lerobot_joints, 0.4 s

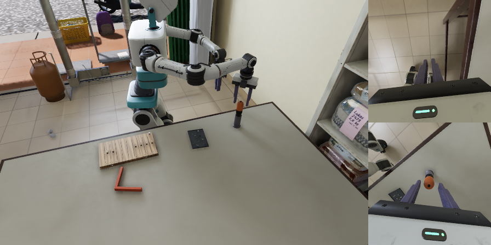R joints 96 47 -96 73 -85 90 146, 553 -339 947, 0 0 -100, 87 -50 0, 60. L joints 76 5 -86 74 -105 89 87, 481 -22 839, 1 1 -100, 31 -95 0, 14. Torso joints 358. Base. Camera 162 -1407 1761, 4 75 -66, 100 -7 -2
{"right_j1.pos": 96.1, "right_j2.pos": 46.6, "right_j3.pos": -95.9, "right_j4.pos": 72.9, "right_j5.pos": -85.5, "right_j6.pos": 90.1, "right_j7.pos": 146.0, "right_grip.pos": 47, "left_j1.pos": 76.1, "left_j2.pos": 5.0, "left_j3.pos": -86.0, "left_j4.pos": 74.0, "left_j5.pos": -104.6, "left_j6.pos": 88.9, "left_j7.pos": 86.9, "left_grip.pos": 11, "t1.pos": 357.8, "forward.pos": 0.0, "left.pos": 0.0, "turn_left.pos": 0.0}

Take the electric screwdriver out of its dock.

{"right_j1.pos": 90.8, "right_j2.pos": 46.6, "right_j3.pos": -96.9, "right_j4.pos": 73.3, "right_j5.pos": -87.6, "right_j6.pos": 84.2, "right_j7.pos": 146.4, "right_grip.pos": 47, "left_j1.pos": 76.1, "left_j2.pos": 5.0, "left_j3.pos": -86.0, "left_j4.pos": 74.0, "left_j5.pos": -104.6, "left_j6.pos": 88.9, "left_j7.pos": 86.9, "left_grip.pos": 11, "t1.pos": 357.8, "forward.pos": 0.0, "left.pos": 0.0, "turn_left.pos": 0.0}
